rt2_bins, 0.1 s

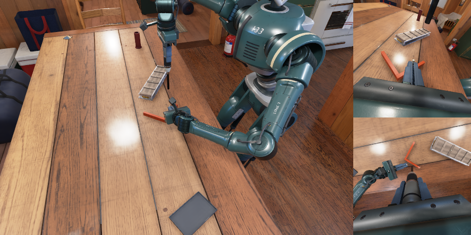R 436 -60 333, 0 0 -100, 5 -100 0, 30. L 437 -16 81, 7 -92 -39, -100 -8 3, 2. Base. Camera 624 791 822, -18 -70 -69, -97 26 0

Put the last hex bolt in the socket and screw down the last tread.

0 128 128 128 128 128 128 255 128 127 128 128 128 127 249 128 128 128
